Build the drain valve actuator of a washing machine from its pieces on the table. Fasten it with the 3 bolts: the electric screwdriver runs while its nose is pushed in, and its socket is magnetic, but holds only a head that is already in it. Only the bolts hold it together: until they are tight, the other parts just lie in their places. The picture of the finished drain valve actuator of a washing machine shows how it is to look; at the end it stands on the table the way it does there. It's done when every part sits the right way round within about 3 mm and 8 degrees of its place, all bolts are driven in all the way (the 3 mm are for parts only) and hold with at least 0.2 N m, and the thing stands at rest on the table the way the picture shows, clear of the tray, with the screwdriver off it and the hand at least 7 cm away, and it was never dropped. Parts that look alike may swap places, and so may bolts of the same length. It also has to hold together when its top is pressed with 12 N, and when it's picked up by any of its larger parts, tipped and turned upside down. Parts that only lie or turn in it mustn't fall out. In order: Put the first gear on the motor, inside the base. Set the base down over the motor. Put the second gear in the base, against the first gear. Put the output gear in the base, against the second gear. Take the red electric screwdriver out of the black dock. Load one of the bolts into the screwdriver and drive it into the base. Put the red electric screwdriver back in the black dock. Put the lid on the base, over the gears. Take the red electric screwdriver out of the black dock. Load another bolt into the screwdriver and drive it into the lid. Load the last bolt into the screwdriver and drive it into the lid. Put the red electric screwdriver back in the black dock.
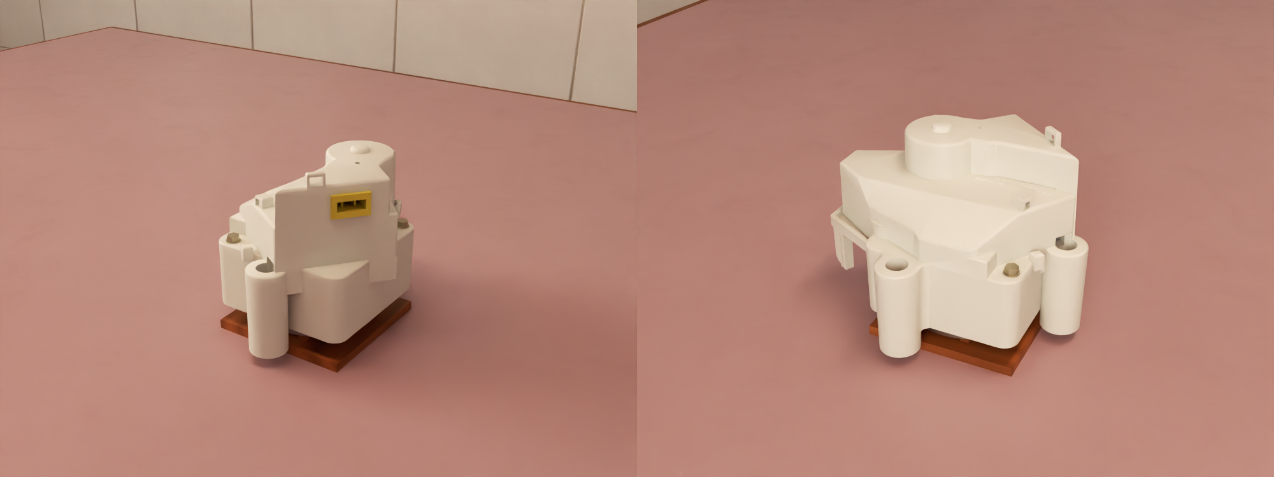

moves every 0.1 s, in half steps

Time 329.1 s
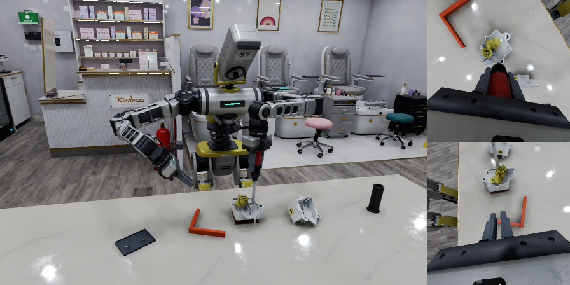C520 R482622473568572513520499402010e406583527 L540609479500600500575500566033e599558521

L495502504
L497502505
L500500504
L503500504
L504502500
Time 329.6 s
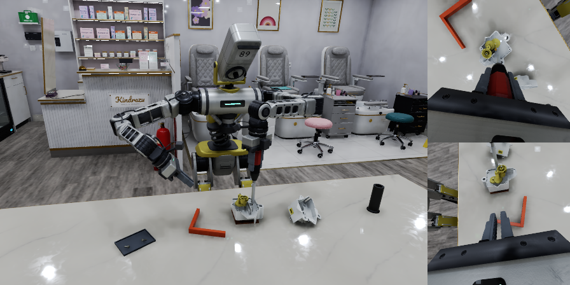C520 R482622473568572513520499402010e406583527 L540609480499600499575501566033e599558522

L505502498502502501500
L503502499501504498500
L501500498501502498500
L503502499501496498500
L503502499501492498500
